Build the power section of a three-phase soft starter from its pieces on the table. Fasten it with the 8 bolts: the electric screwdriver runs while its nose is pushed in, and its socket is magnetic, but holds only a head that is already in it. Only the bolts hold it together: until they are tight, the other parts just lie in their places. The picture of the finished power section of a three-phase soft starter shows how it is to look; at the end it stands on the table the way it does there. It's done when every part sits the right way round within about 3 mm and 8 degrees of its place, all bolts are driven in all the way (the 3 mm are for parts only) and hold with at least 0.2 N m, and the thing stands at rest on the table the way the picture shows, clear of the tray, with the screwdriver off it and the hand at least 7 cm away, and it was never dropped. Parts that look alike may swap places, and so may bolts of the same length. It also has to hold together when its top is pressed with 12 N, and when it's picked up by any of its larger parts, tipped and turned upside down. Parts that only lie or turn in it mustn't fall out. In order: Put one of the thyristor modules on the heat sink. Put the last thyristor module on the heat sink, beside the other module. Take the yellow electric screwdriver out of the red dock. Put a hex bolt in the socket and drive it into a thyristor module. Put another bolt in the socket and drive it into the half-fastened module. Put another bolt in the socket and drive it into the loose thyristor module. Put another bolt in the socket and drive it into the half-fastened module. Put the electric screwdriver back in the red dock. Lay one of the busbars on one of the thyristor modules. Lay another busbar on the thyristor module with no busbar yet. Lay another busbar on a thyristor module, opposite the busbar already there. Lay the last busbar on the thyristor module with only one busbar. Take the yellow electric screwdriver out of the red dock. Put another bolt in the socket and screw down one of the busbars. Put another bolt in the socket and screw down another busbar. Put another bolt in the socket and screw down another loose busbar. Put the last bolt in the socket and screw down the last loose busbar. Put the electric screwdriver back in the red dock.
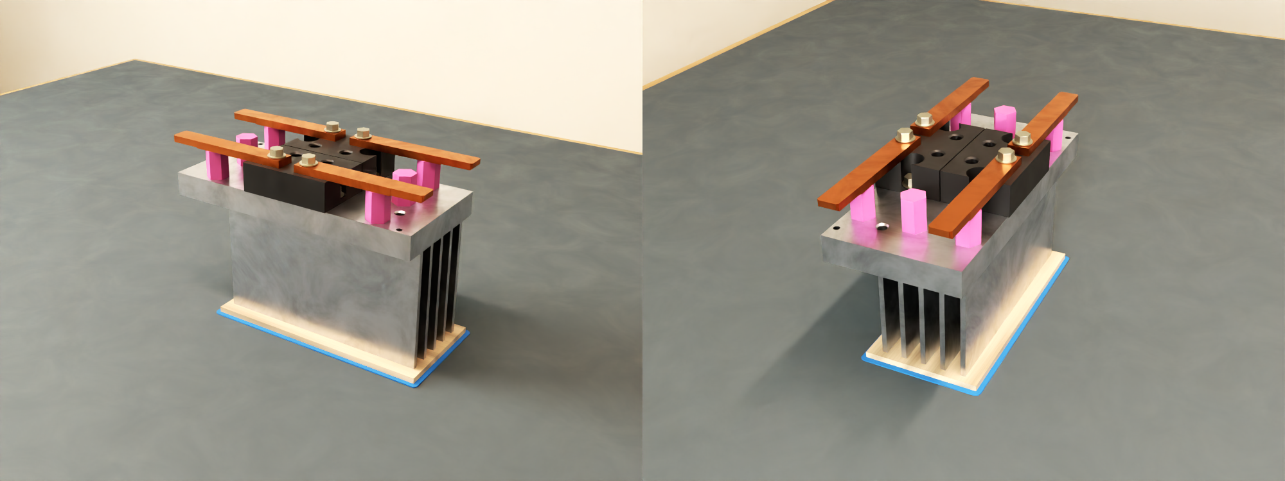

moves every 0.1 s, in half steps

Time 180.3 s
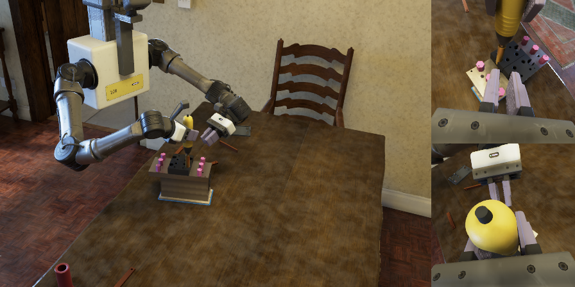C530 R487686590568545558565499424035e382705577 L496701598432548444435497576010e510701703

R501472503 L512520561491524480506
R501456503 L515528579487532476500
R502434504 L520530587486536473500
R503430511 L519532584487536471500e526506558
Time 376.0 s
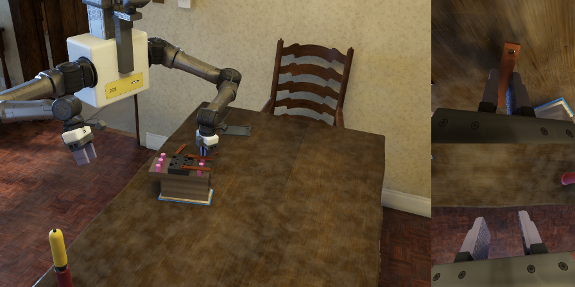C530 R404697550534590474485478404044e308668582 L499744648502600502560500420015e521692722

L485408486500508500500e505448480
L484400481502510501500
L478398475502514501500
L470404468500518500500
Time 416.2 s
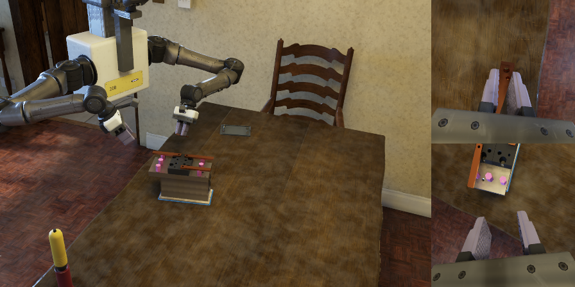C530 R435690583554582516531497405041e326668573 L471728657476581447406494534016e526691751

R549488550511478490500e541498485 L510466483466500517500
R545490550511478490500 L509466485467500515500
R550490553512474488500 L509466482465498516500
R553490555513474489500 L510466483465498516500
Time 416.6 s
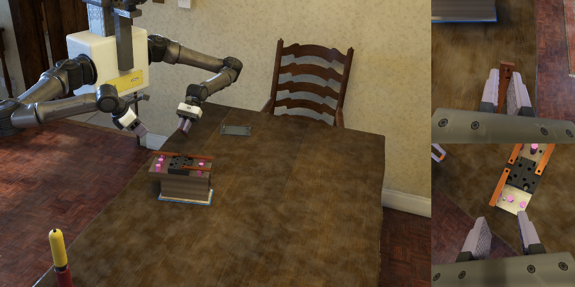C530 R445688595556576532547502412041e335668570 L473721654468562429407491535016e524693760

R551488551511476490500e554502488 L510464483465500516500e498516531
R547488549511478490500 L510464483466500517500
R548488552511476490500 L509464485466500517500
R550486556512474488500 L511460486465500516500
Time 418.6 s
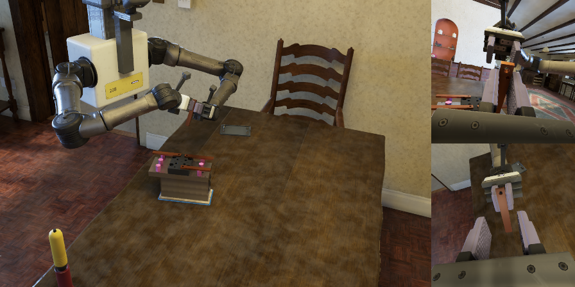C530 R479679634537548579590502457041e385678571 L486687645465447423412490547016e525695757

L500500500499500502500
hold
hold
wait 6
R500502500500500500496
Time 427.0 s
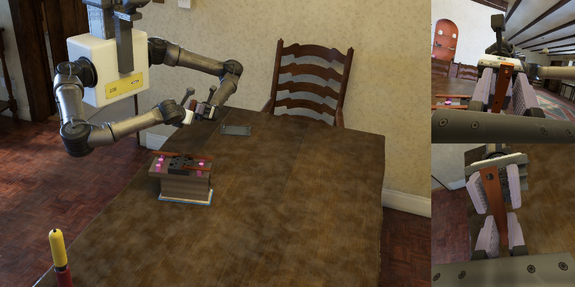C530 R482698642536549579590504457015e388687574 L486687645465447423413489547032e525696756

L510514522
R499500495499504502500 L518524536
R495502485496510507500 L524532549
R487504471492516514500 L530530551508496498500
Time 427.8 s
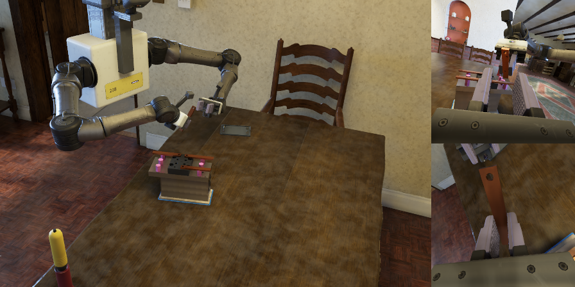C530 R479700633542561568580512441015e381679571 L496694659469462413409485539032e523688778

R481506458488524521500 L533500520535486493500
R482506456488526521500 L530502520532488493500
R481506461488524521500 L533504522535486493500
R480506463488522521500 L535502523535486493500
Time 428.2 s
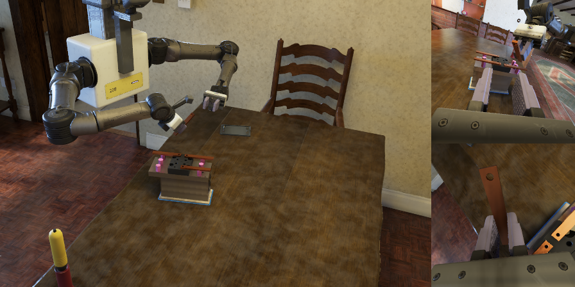C530 R475702623542574553564517425015e377673569 L503695664478490403405482523032e520681788

R480506463489522519500 L532500521532488493500
R481504461489522519500 L528500519529488494500
R480504460488522521500e489468498 L530500520532488493500e483516529
R481504461488522521500 L531502523532486493500
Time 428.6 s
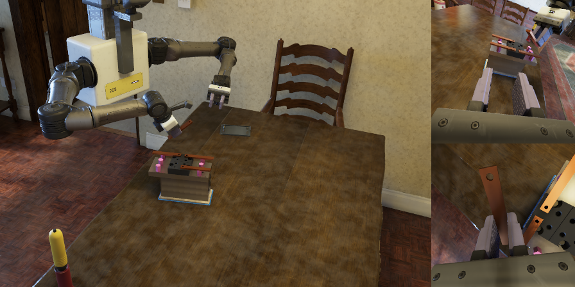C530 R471703615538583540549519415015e374667569 L510695668487513402402482511032e517679795

R481504461489522519500 L531500523532486493500
R481502461489522519500 L533498522530486492500
R480504460488524521500 L535502523532488493500
R478504459488524521500 L536502526535488493500
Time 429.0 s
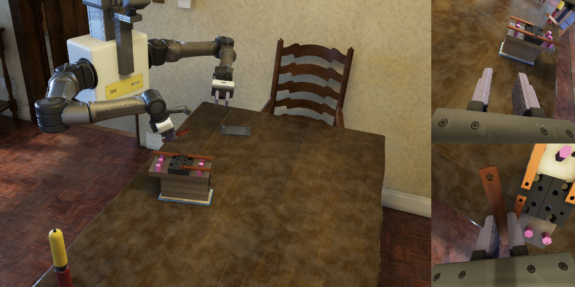C530 R467705606532591527532517407015e373663569 L516695673497535407401486498032e516678798

R477504461488524521500 L533500527535486493500
R476504462488522521500 L531500526532486493500
R479504462488522521500 L531502526532488493500
R480504460488524521500 L533500527534488494500
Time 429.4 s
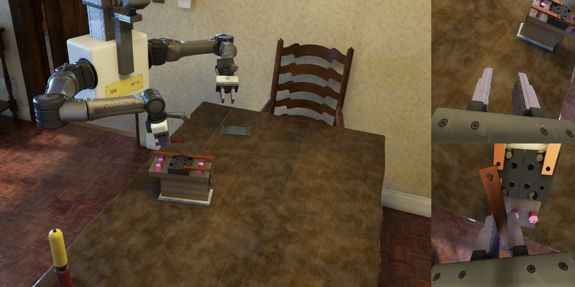C530 R462706598521597515513512402015e372659569 L523695678508556418401493486032e516675798

R477504456487526522500 L533500527533486492500
R474508454487526522500 L533500527533486492500
R475518457487526522500e506486501 L531500526532486493500
R480524467489520519500 L531498526534486494500
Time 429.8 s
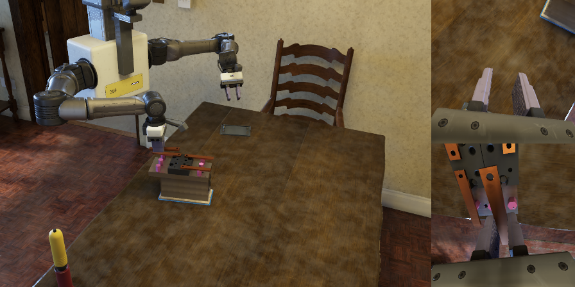C530 R457708589509599504496505400015e372657569 L529696683517571432403501477032e517672796

R490530482494512510500 L533498527535486493500
R497532493 L534498529535486493500
R500518500 L534496532537486492500
L537496532537486492500
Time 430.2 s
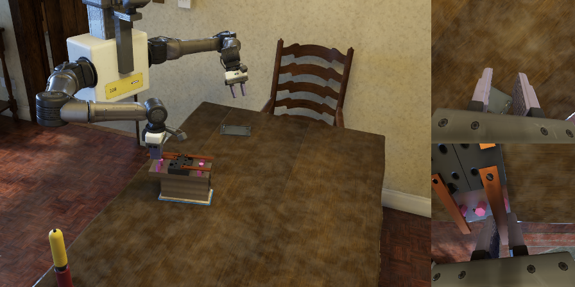C530 R455714586503600500488500401015e373658569 L537695689527586456406514469032e520669791

L530498525529488494500
L519498516519492495500
hold
L502500501
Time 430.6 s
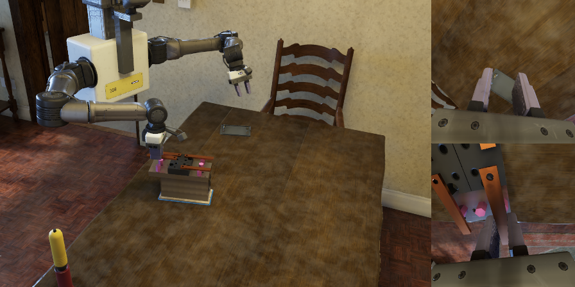C530 R455714586503600500488500401015e373658569 L541695693533590471409522466032e521668787

hold
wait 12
R500500500
R500508500
R500520500
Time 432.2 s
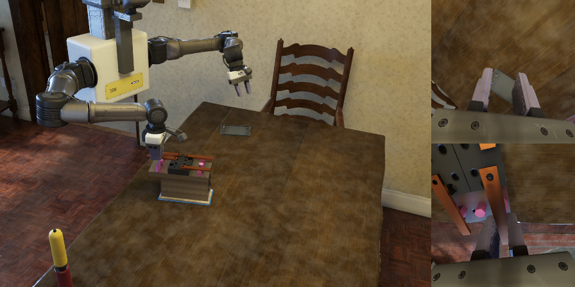C530 R455715585503600500488500401015e373658569 L541695693533590471409522466032e521668788

R499526502
R499524502
R498522499
R498520499
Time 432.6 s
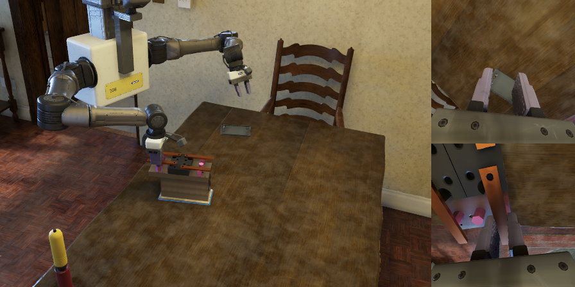C530 R455720586503600500488500401015e374661569 L541695693533590471409522466032e521668788

R500514500
R500510500
R501508498
R500508500
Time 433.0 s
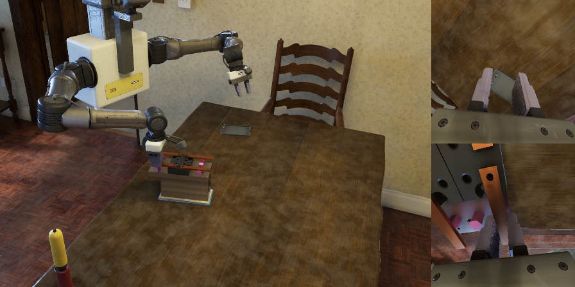C530 R455722585503600500488501401015e374662569 L541695693533590471409522466032e521668788

hold
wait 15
R500500500500500500514
R500500500500500500513
hold
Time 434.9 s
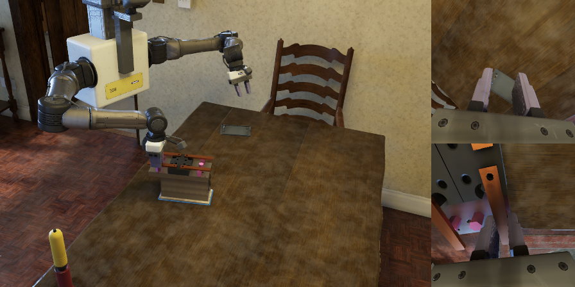C530 R455723586503600500488500401021e374662569 L541695693533590471409522466032e521668788

hold
hold
R500492500
R502478501500500500516
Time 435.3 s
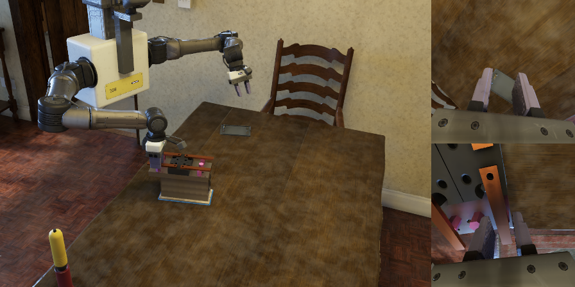C530 R455722586503600500488500401028e374662569 L541695693533590471409522466032e521668788

R510462499
R525452497
R539448493
R546450493
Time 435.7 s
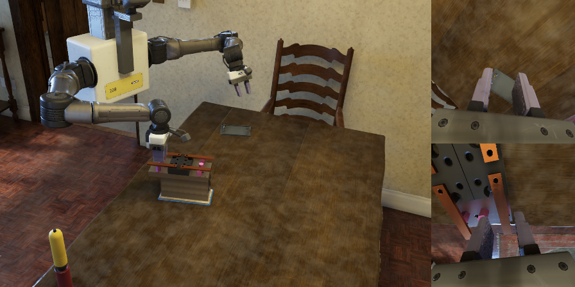C530 R458715585503600500488500401033e377659570 L541695693533590471409522466032e521668788

R539458493e533474511
R531468495
R518480497
hold
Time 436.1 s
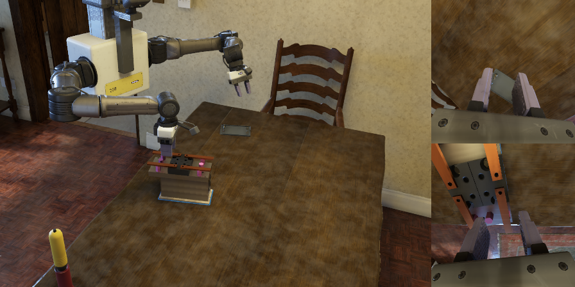C530 R466707584503600500488500401044e383655572 L541695693533590471409522466032e521667788

hold
hold
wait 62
R498500496498502499531
R490500482493508496500
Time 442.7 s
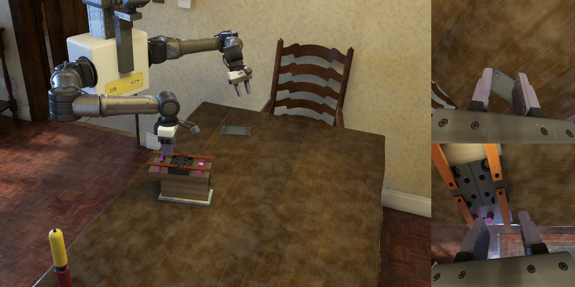C530 R466706584503600500488500401044e383655572 L541695693533590471409522466032e521667788

R479500464488518493500
R467502446481528489500
R460502434478534487500
R460500434479532488500
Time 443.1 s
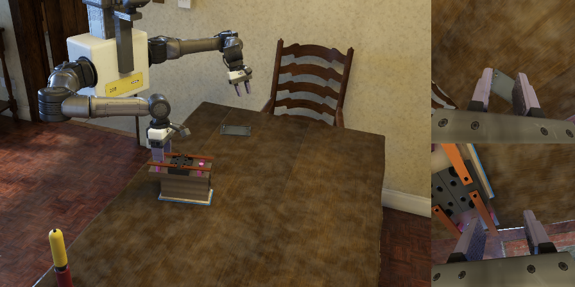C530 R460706573509599487470490405061e374654570 L541695693533590471409522466032e521667788

R464498439479530488500
R466498440479530488500
R465500442479530488500
R466500444481528489500e462498498
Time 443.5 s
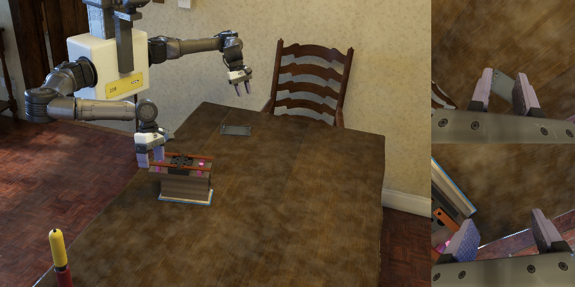C530 R452705560513595470449481416075e364655568 L541695693533590471409522466032e521667788

R467498446481528489500
R465498442481530489500
R462500440481530489500
R464500443481528489500
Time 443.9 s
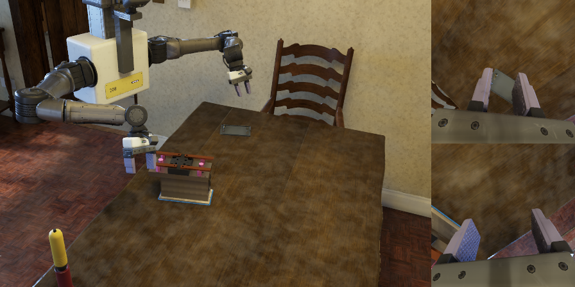C530 R445705550513589457434476429075e357656568 L541695693533590471409522466032e521667788

R466498447481528489500
R466498444481530489500
R460498441479532488500
R462498442480528490500e477502503
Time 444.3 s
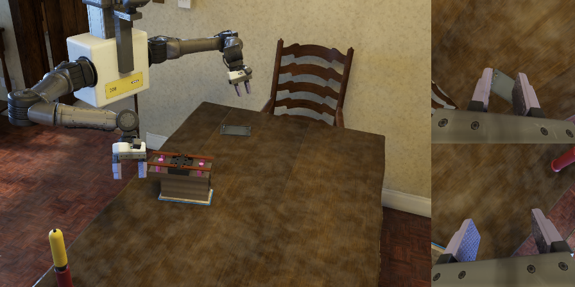C530 R436704536509581441417474451075e351658568 L541695693533590471409522466032e521667788

R465498446480526490500
R464496443479528488500
R460496441479532488500
R463498445481530489500
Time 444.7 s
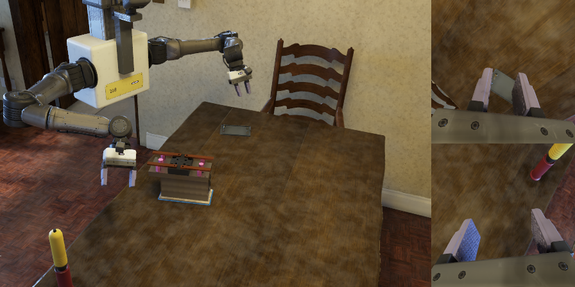C530 R428703525502571430407476473075e347659569 L541695693533590471409522466032e521668787

R465498449483528490500
R463500445481528489500
R460498441478530489500e496504500
R461498444478530489500
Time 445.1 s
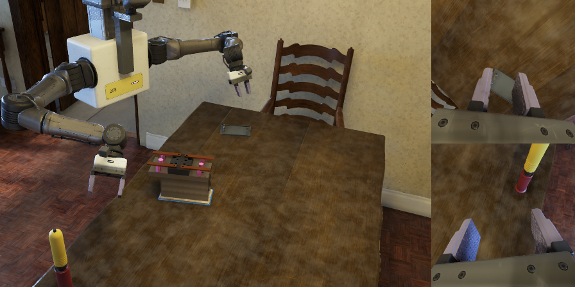C530 R419702513492561421402481496075e346661569 L541695693533590471409522466032e521668788

R464498448481528489500
R457500439478532487500
R451498431476536486500
R452502429478534487500
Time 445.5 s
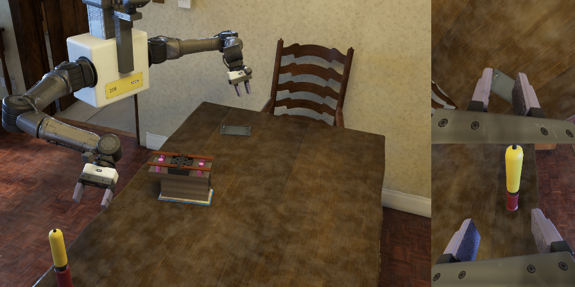C530 R410702501478550416402492521075e346663568 L541695693533590471409522466032e521667788

R459506436483526490500
R471512450490514494500
R486514466e510502499
R496510484
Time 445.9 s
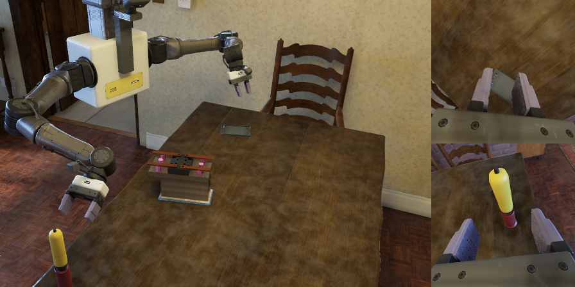C530 R403704491470544416406499533075e348665568 L541695693533590471409522466032e521668788

hold
hold
R500500500
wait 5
R499502497
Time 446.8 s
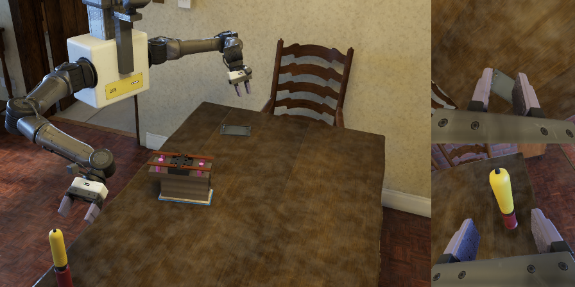C530 R403704490470544415405499533075e348665568 L541695693533590471409522466032e521668788

R493508484
R488518469
R481528454
R477534444
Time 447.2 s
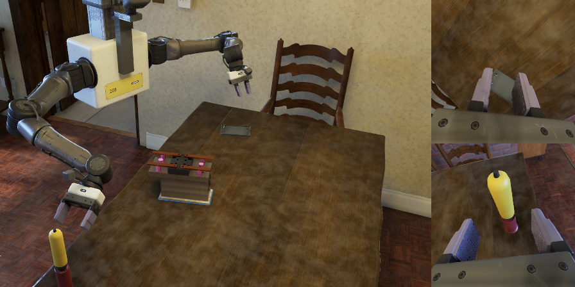C530 R401707485470544415405499533075e350667568 L541695693533590471409522466032e521668788

R476534443
R481530447
R483528450
R484526453
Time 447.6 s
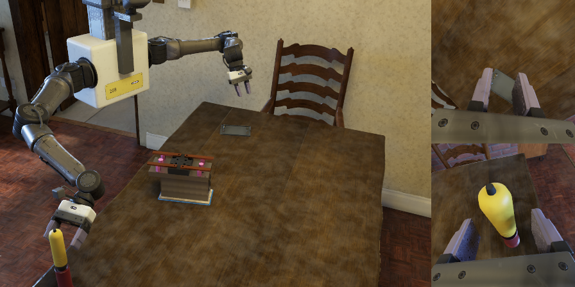C530 R396714473470544416406499533075e355671567 L541695693533590471409522466032e521668788

R486524461
R488518469
R494510483
R498504492
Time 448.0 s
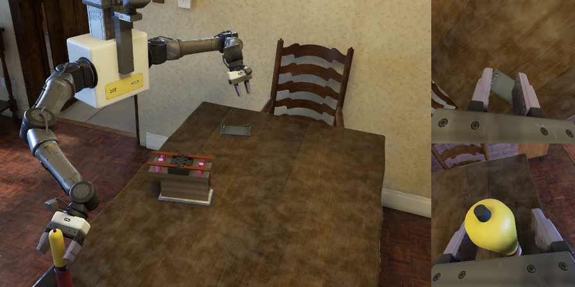C530 R394718467470544415406499533075e359674567 L541695693533590471409522466032e521668787

hold
R500500500500500500460
R502500501500500500460
R500500500500500500460
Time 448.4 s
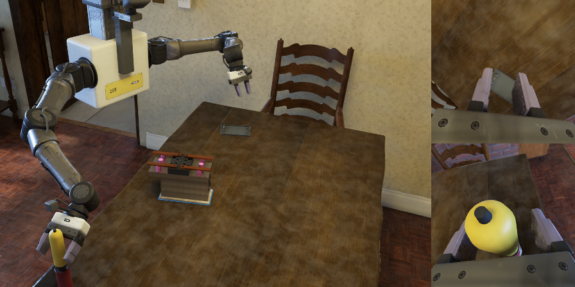C530 R394718466470544415405499533072e360675567 L541695693533590471409522466032e521668788

hold
R500500500500500500460
R500500500500500500462
hold
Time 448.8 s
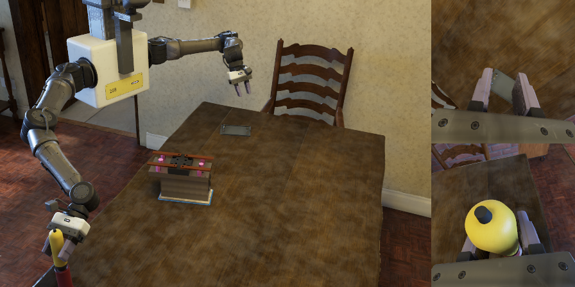C530 R394718466470544415405499533036e360675567 L541695693533590471409522466032e521668788

hold
hold
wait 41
R500496500 L498504503503500502478
R500488500 L493518512506504506500
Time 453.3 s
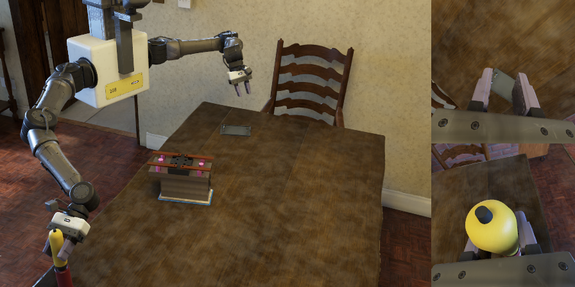C530 R394718466470544415405499533035e360675567 L541695693532590472409522466032e521668787

R500474500 L488534521510506511500
R500460500 L481548528515510514500
R499446497e493470500 L478554529517510515500
R499432497 L479554532516512516500e495510513
